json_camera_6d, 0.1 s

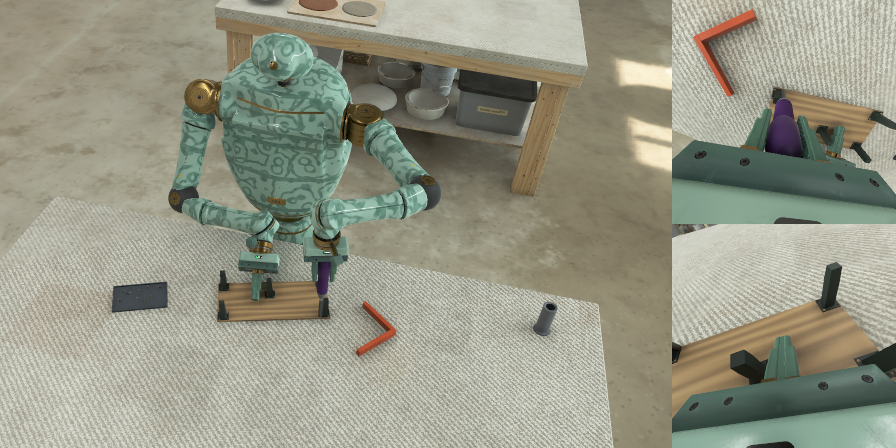R -226 202 1936, -7 95 -32, -100 -8 -1, 0. L -33 138 1813, -7 77 64, -99 1 -12, 35. Base. Camera 1441, 7 -76 -65
{"right": {"position": [-0.226, 0.202, 1.936], "rotation": [0.037, -0.316, -0.948, -0.997, -0.078, -0.013], "gripper": 0.000}, "left": {"position": [-0.033, 0.138, 1.813], "rotation": [0.101, 0.643, -0.759, -0.993, 0.013, -0.121], "gripper": 0.035}, "base": [0.000, 0.000, 0.000]}

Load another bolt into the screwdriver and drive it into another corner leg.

{"right": {"position": [-0.227, 0.205, 1.939], "rotation": [0.038, -0.304, -0.952, -0.997, -0.079, -0.015], "gripper": 0.000}, "left": {"position": [-0.032, 0.129, 1.804], "rotation": [0.101, 0.645, -0.758, -0.993, 0.014, -0.120], "gripper": 0.025}, "base": [0.000, 0.000, 0.000]}
